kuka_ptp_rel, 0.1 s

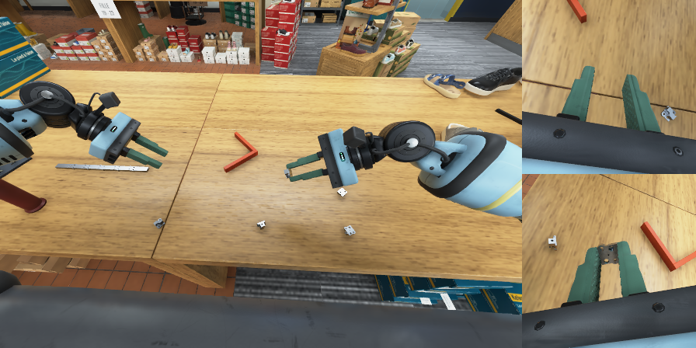R joints 96 51 -69 115 -69 47 -75, 468 -60 899, 1 86 -50, 83 27 48, 19. L joints 118 68 -92 95 -48 67 -75, 514 285 879, 0 -72 -69, -100 0 0, 31. Torso joints 332. Base. Camera 212 4 1224, 60 3 -80, 5 -100 0

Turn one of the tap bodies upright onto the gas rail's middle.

R: PTP_REL {A1 -2.20, A2 -0.43, A3 1.68, A4 -0.61, A5 4.06, A6 -1.78, A7 0.55}
R: GRIP(0.0)
L: PTP_REL {A1 -1.90, A2 -0.44, A3 1.30, A4 2.23, A5 2.72, A6 -3.35, A7 -0.18}
